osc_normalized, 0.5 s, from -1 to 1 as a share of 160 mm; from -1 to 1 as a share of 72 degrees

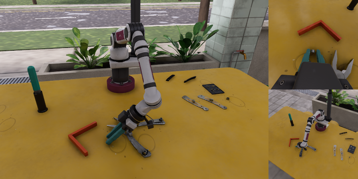R 466 -97 17, -8 -68 -73, -99 12 0, 22. Camera 1041 -95 548, -87 15 -48, 17 99 0

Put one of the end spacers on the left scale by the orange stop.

[0.000, 0.002, 0.004, -0.017, -0.001, -0.002, 0.78]
